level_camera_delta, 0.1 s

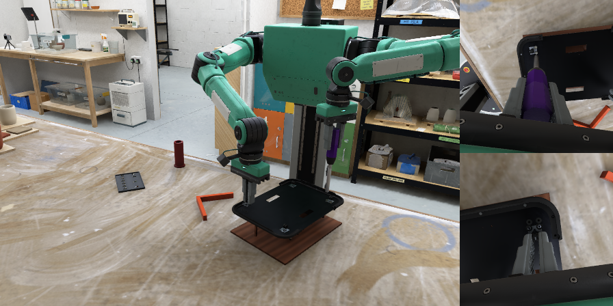R 60 535 954, 0 100 0, -69 0 73, 8. L 300 383 1002, 0 100 0, -89 0 -46, 29. Base. Camera 650, 0 38 92, 100 -1 0

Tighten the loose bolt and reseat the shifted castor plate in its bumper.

R500502501500500500499 L501501500500495500490 B500500500
